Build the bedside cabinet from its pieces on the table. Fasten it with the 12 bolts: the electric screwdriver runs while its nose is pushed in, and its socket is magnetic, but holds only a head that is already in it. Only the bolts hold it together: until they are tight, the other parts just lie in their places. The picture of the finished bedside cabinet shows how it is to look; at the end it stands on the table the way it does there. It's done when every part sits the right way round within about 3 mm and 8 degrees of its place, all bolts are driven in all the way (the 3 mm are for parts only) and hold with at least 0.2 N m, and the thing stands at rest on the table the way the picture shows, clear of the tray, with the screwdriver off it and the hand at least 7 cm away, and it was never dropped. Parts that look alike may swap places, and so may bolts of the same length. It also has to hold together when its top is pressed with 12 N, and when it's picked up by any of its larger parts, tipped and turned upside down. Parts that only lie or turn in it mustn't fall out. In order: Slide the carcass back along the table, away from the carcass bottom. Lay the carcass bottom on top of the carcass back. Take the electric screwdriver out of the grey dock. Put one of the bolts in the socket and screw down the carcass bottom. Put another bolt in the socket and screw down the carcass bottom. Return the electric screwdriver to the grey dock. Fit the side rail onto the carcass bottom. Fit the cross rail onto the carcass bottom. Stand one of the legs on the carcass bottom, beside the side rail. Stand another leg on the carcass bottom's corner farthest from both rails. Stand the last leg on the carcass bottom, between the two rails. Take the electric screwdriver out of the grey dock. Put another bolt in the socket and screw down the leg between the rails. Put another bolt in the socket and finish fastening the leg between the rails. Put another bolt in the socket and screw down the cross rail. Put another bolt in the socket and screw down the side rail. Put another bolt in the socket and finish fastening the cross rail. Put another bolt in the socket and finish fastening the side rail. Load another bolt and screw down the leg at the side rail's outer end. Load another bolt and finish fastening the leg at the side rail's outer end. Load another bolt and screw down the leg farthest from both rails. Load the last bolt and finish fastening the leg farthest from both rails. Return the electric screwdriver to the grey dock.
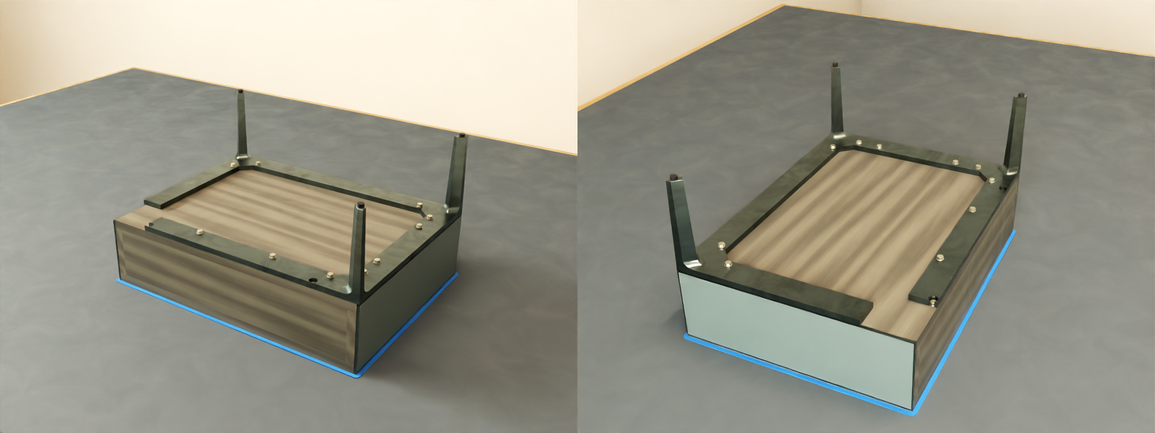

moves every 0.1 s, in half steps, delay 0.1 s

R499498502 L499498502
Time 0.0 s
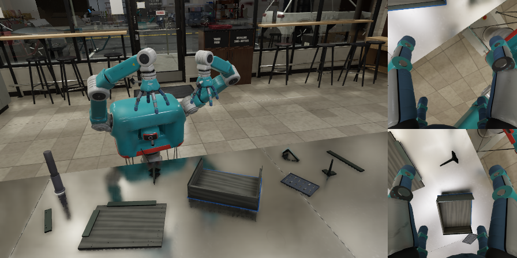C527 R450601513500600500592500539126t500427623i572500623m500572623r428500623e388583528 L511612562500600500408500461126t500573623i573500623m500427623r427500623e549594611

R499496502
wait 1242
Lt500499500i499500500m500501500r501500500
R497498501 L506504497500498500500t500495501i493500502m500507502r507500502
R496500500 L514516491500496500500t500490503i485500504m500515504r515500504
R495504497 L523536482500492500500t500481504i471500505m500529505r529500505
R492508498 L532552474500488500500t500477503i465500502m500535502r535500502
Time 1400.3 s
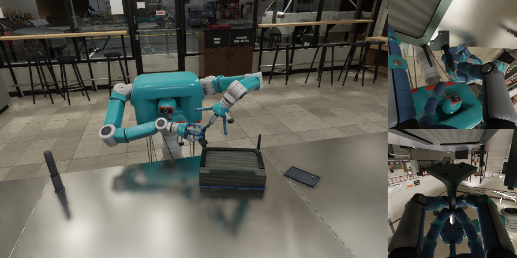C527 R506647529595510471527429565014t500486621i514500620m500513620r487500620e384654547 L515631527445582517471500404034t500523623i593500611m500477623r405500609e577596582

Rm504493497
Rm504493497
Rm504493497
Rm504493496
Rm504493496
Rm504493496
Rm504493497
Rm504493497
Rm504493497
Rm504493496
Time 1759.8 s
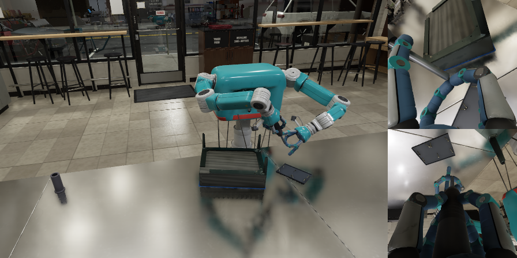C527 R590630507550579536519450585025t500481622i519500622m500520622r481500622e512605537 L608659520416552487479491597000t500505611i575500622m500494611r424500621e699634583

Ri467502477m501464472r533502476 Lt500503500m500497500
Ri467502477m501464472r533502476 Lt500504500m500496500
Ri467502477m501464472r533502476 Lt500506500i501500499m500495500r499500499
Ri467502477m501464472r533502476 Lt500506500i508500496m500494500r490500495
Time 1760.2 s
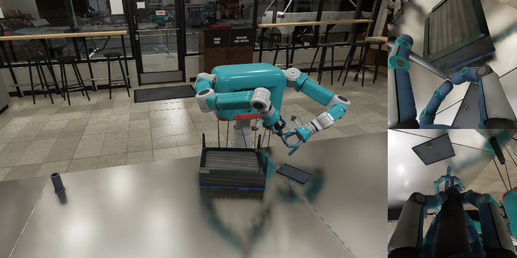C527 R590630507550579535519450585025t500481622i519500622m500520622r481500622e512605537 L608660520416552487479491597004t500508611i575500622m500491611r424500621e699634583

Ri467502477m501464472r533502476 Lt500505500i513500493m500496500r488500494
Ri467502477m501464472r533502476 Li520500487r485500491
Ri467502477m501464472r533502476 Lr490500493
Ri467502477m501464472r533502476 Li512500491r491500493
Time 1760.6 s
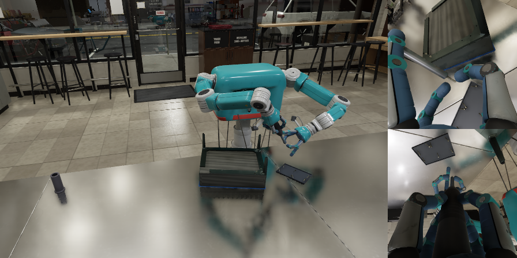C527 R590629507550579536519450585025t500481622i519500622m500520622r481500622e512604537 L608660520416552487479490597014t500514611i586500616m500487611r410500613e699634583

Ri467502477m501464472r533502476 L498494499495502502500i512500490
Ri467502477m501464472r533502476 L499494497492504503500i512500491r496500497
Ri467502478m501464473r533502477 L501496498493504501500i512500490
Ri467502477m501464472r533502476 L501498503493504501500i506500495
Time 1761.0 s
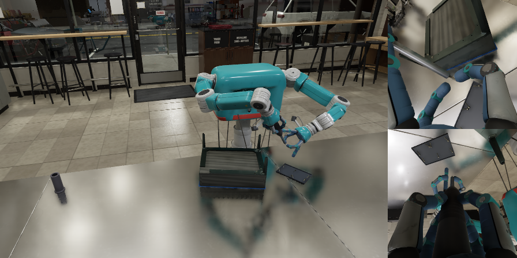C527 R590630507550579536519450584025t500481622i519500622m500520622r481500622e512605537 L608659519415551487481495598014t500514611i598500607m500487611r404500609e699635583

R499494502i467502477m501464472r533502476 L500500504i499500501
R497490501i467502477m501464472r533502476 L502502505
R495488497i467502477m501464472r533502476 L502504505i498500502
R493486496i467502477m501464472r533502476 L503506506
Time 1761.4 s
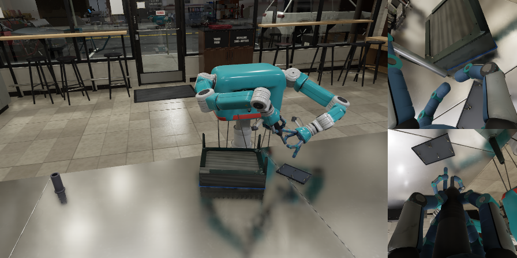C527 R590629506550579536519450585025t500481622i519500622m500520622r481500622e513604537 L609660519415551486482496598014t500514611i597500607m500487611r404500609e699636583

R492484498i467502477m501464472r533502476 L506508505i499500501
R490480497i467502477m501464472r533502476 L508508506
R488476496i467502477m501464472r533502476 L508508506503498499500
R485478494499500502500i467502477m501464472r533502476 L508510506508494497500
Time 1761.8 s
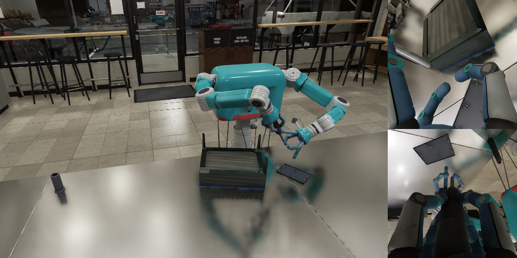C527 R588626505550579536519450585025t500481622i519500622m500520622r481500622e512602537 L610663520415551486482496598014t500514611i597500608m500487611r404500609e700637585

R469488491493500510500i467502477m501464472r533502476 L507510504522482496500
R454498485487500516500i467502477m501464472r533502476 L506508501535470493500
R443506479484500523500i467502477m501464472r533502476 L504506500543464491500
R440512478482500527500i467502477m501464472r533502476e478476504 L505508498548460491500
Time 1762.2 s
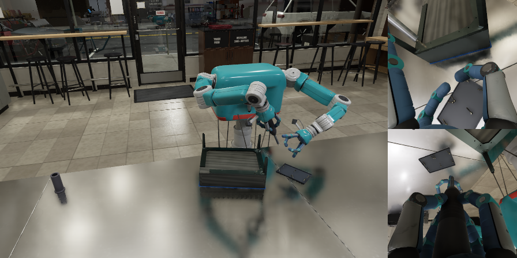C527 R580626502542585530523458588025t500481622i519500622m500520622r481500622e510600537 L612665521419557484466478591014t500514611i596500608m500487611r404500609e701634585

R438512477482500527500i467502477m502464472r533502476 L506508497549458492500
R437512478481500528500i467502477m502464472r533502476 L505508498549458492500t500499499m500501499
R436516480481500528500i467502477m502464472r533502476 L504512500551460493500t500499500m500501500
R438512481480500526500i467502477m502464472r533502476 L506508497549460492500
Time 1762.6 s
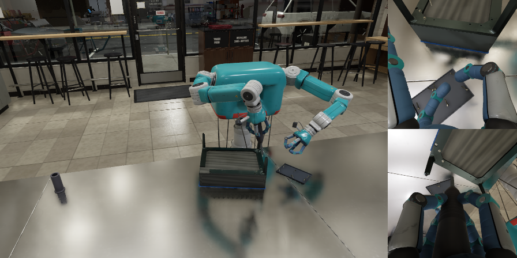C527 R564630495521597515531479593025t500481622i519500622m500520622r481500622e503595538 L613669520429569484437448558013t500513611i596500608m500487611r404500609e700624581

R439514484482500527500i467502477m502464472r533502476 L505510498550458490500
R445514485483500525500i467502477m502464472r533502476 L505510498548456491500m500501500
R461512489488500519500i467502477m502464472r533502476 L506510497543454491500
R476512494493500510500i467502477m502464472r533502476 L508512497537450490500
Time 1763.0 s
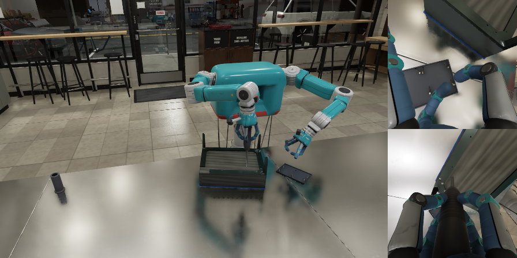C527 R553634491505600503533495594025t500481622i519500622m500520622r481500622e499595538 L615671519437577489422440519012t500513611i596500608m500488611r404500609e698620578

R488510501i467502477m502464472r533502477 L507510499533446488500
R496508503499500502500i467502477m502464472r533502477 L505508498533444488500
R501504503i467502477m502463472r533502477 L504508497533444488500t500499500
Ri467502477m502463472r533502477 L505508496532444490500
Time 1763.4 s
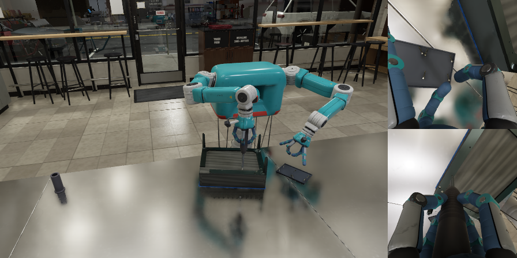C527 R551637491502600501533498594025t500481622i519500622m500520622r481500622e497596539 L617675518451586487421450465011t500513611i596500608m500488611r404500609e694614574

Ri467502477m502463472r533502477 L506508497532446490500
Ri467502477m502463472r533502477 L507510499533446488500m500501500e477480479
Ri467502477m502463472r533502477e499492502 L505510498533444488500
Ri467502477m502463472r533502477 L505508498531444489500e475488483
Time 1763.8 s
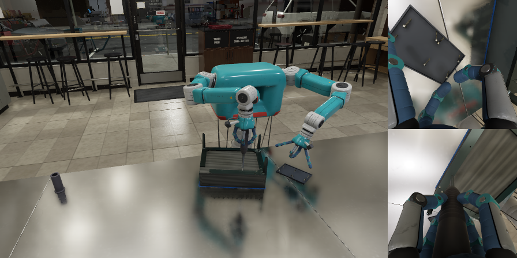C527 R551638491501600502533498594025t500481622i519500622m500520622r481500622e497596539 L618678517463593492441470425010t500512611i596500608m500489611r404500609e689610569

Ri467502477m502463472r533502477e499492502 L505506498523442490500
Ri467502477m502463472r533502477 L506516501520438488500
Ri467503477m502463472r533502477 L504504493514438487500t500499500
Ri467503477m502463472r533502477 L503512499515438485500
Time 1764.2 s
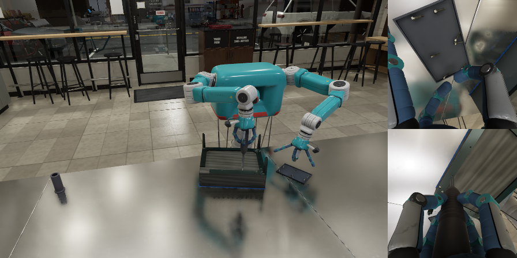C527 R551637491502600501533498594025t500481622i519500622m500520622r481500622e497595539 L619680516475596492480487403009t500512611i596500608m500489611r404500609e685607567

Ri467503477m502463472r533502477 L505510498513438484500
Ri467503477m502463472r533502477 L505510498512438486500m500501500
Ri467503477m502463472r533502477 L507510499512438486500
Ri467503477m502463472r533503477 L505508498512438486500
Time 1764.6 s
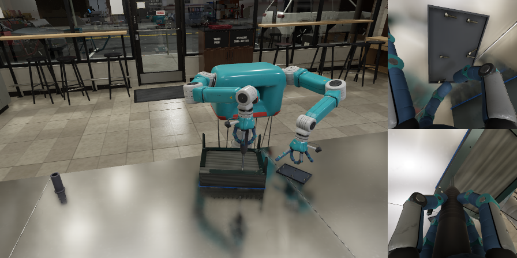C527 R551637491502600501533498594025t500481622i519500622m500520622r481500622e497595539 L621683516489599494526497403008t500511611i596500608m500490611r404500609e679606564

R499494502i467503477m502463472r533503477 L506508497512442486500
Ri467503477m502463472r533503477 L505508498510450489500
Ri467503477m502463472r533503477 L504506500506464492500
Ri467503477m502463472r533503477 L502502501505478496500
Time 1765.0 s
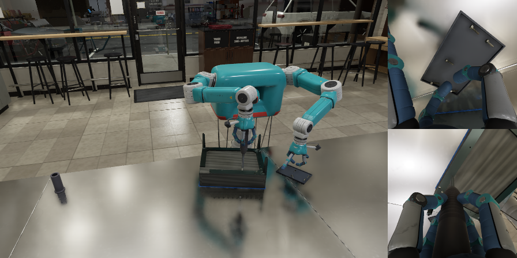C527 R551637491502600502533498594025t500481622i519500622m500520622r481500622e497595539 L622686515498600499557500418008t500511611i596500608m500490611r404500609e674606562

Ri467503477m502463472r533503477 L499498502504490497500
Ri467503477m502463472r533503477
Ri467503477m502463472r533503477
Ri467503477m502463472r533503477
Ri467503477m502463472r533503477
Ri467503477m502463472r533503477
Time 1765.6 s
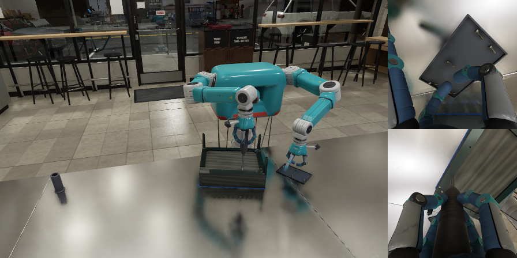C527 R551637491502600501533498594025t500481622i519500622m500520622r481500622e497595539 L622686515500600501563501422008t500511611i596500608m500490611r404500609e672607561

Ri467503477m502463472r533503477
Ri467503477m502463472r533503477
Ri467503477m502463472r533503477
Ri467503477m502463472r533503477
Rt500525484i467503477m502463472r533503477
Ri467503477m502463472r533503477
Ri467503477m502463472r533503477
Ri467503477m502463472r533503477
Ri467503477m502463472r533503477
Ri467503477m502463472r533503477
Ri467503477m502463472r533503477
Ri467503477m502463472r533503477
Ri467503477m502463472r533503477
Ri467503477m502463472r533503477
Ri466503477m502463472r533503477
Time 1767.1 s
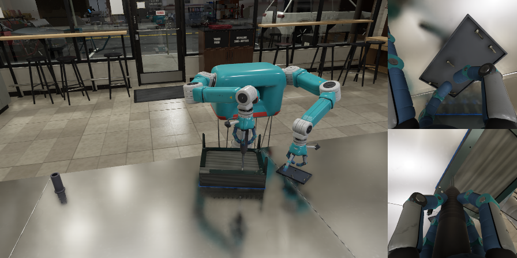C527 R551637491502600501533498594025t500481622i519500622m500520622r481500622e497595539 L622686515500600501563501422008t500511611i596500608m500490611r404500609e672607561

Ri466503477m502463472r533503477
Ri466503477m502463472r533503477
Ri466503477m502463472r533503477
Ri466503477m502463472r533503477
Ri466503476m502463471r533503477
Ri466503476m502463471r533503477
Ri466503476m502463471r533503477
Ri466503476m502463471r533503477
Ri466503476m502463472r533503477
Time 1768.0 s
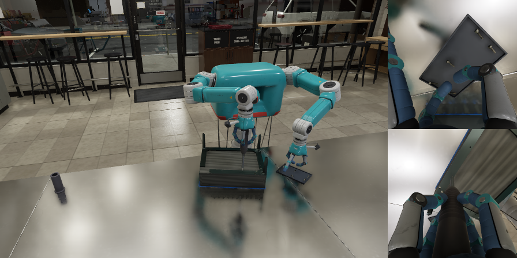C527 R551637491502600501533498594025t500481622i519500622m500520622r481500622e497595539 L622686515500600501563501422008t500511611i596500608m500490611r404500609e672607561

Ri466503476m502463472r533503477
Ri466503476m502463471r533503477
Ri466503476m502463471r533503477
Ri466503476m502463471r533503477
Ri466503476m502463472r533503477
Ri466503476m502463472r533503477
Ri466503476m502463471r533503477
Ri466503476m502463471r533503477
Ri466503476m502463471r533503477
Ri466503476m502463472r533503477
Ri466503476m502463472r533503477
Ri466503476m502463471r533503477
Ri466503476m502463471r533503477
Ri466503476m502463471r533503477
Ri466503476m502463472r533503477
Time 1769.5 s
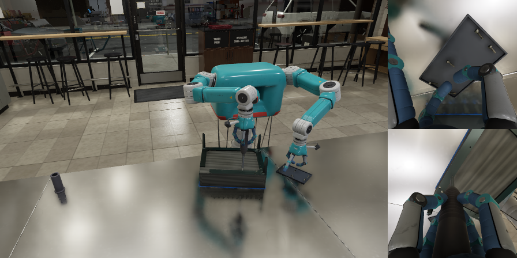C527 R551637491502600501533498594025t500481622i519500622m500520622r481500622e497595539 L622686515500600501563501422008t500511611i596500608m500490611r404500609e672607561

Ri466503476m502463472r533503477
Ri466503476m502463471r533503477
Ri466503476m502463471r533503477
Ri466503476m502463471r533503477
Ri466503476m502463472r533503477
Ri466503476m502463472r533503477
Ri466503476m502463471r533503477
Ri466503476m502463471r533503477
Ri466503476m502463471r533503477
Ri466503476m502463472r533503477
Ri466503476m502463472r533503477
Ri466503476m502463472r533503478
Ri466503476m502463471r533503477
Ri466503476m502463471r533503477
Ri466503475m502463471r533503477
Ri466503476m502463472r533503477
R501498503i466503476m502463472r533503477
Ri466503475m502463471r533503477
R500500504i466503475m502463471r533503477
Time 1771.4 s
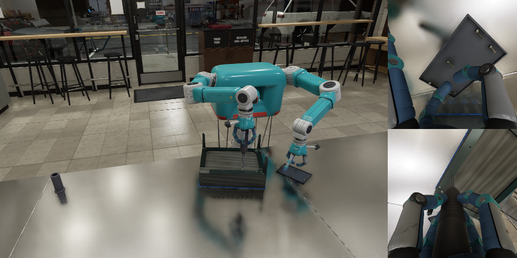C527 R551637491502600501533498594025t500481622i519500622m500520622r481500622e497595539 L622686515500600501563501422008t500511611i596500608m500490611r404500609e672607561

Ri466503475m502463471r533503477
Ri466503476m502463472r533503477
R501496503i466503475m502463471r533503477
R501498503i466503475m502463471r533503477
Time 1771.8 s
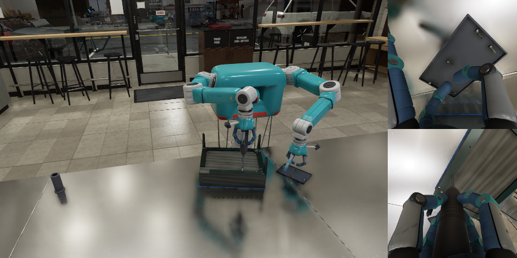C527 R551638491502600501533498594025t500481622i519500622m500520622r481500622e497596539 L622686515500600501563501422008t500511611i596500608m500490611r404500609e672607561

R501500503i466503475m502463471r533503477
R499502502i466503476m502463472r533503477
R499506502i466503475m502463472r533503477
R499494502i466503475m502464472r533503477
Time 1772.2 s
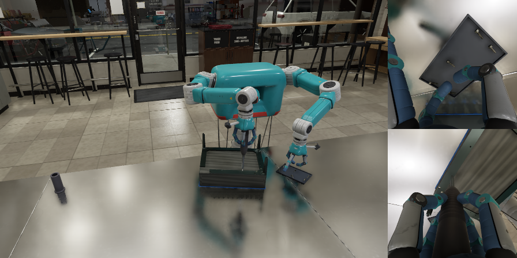C527 R551639491502600501533498594025t500481622i519500622m500520622r481500622e497596539 L622686515500600501563500422008t500511611i596500608m500490611r404500609e672607561

Ri466503475m502464472r533503477
Ri466503475m502463471r533503477
R501496503i466503475m502463471r533503477
Ri466503475m502463471r533503477
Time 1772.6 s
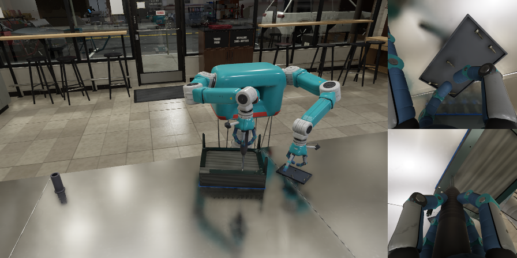C527 R551638491502600501533498594025t500481622i519500622m500520622r481500622e497596539 L622686515500600501563501422008t500511611i596500608m500490611r404500609e672607561

Ri466503475m502463471r533503477
Ri466503475m502463471r533503477
Ri466503475m502463472r533503477
Ri466503475m502463472r533503477
Ri466503475m502463471r533503477
R499494502i466503475m502463471r533503477
R499488502i466503475m502463471r533503477
R501486503i466503475m502463471r533503477
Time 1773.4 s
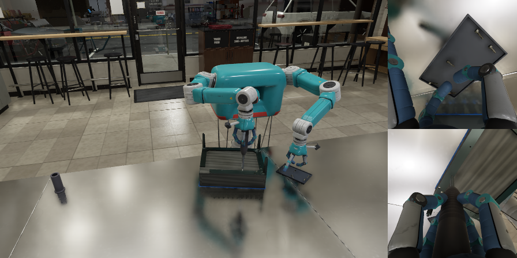C527 R551638491501600501533498594025t500481622i519500622m500520622r481500622e497596539 L622686515500600501563501422008t500511611i596500608m500490611r404500609e672607561

R501486503i466503475m502463472r533503477
R499490502i466503475m502463472r533503477
Ri466503475m502463471r533503477
Ri466503475m502463471r533503477
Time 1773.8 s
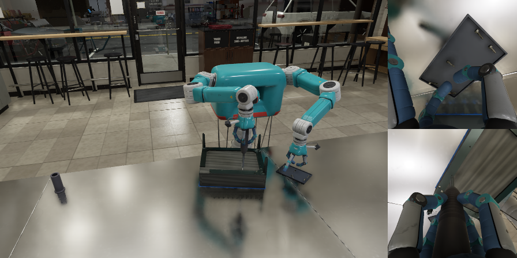C527 R551637491502600501533498594025t500481622i519500622m500520622r481500622e497595539 L622686515500600501563501422008t500511611i596500608m500490611r404500609e672607561

Ri466503475m502463471r533503477
Ri466503475m502463472r533503477
Ri466503475m502463472r533503477
Ri466503475m502463471r533503477
Ri466503475m502463471r533503477
Ri466503475m503463471r533503477
Ri466503475m503463472r533503477
Ri466503475m503463472r533503477
Ri466503475m503463471r533503477
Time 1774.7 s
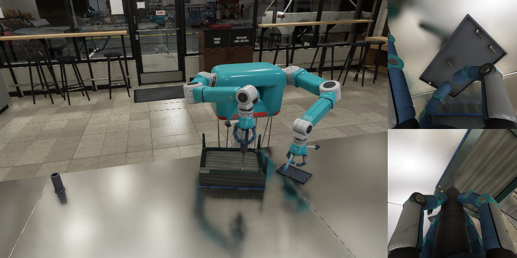C527 R551637491502600501533498594025t500481622i519500622m500520622r481500622e497595539 L622686515500600501563501422008t500511611i596500608m500490611r404500609e672607561

Ri466503475m503463471r533503477
Ri466503475m503463471r532503477
Ri466503475m503463472r532503477
Ri466503475m503463472r533503477
Ri466503475m503463471r533503477
Ri466503475m503463471r532503477
Ri466503475m503463471r532503477
Ri466503475m503463472r532503477
Ri466503475m503463472r532503477
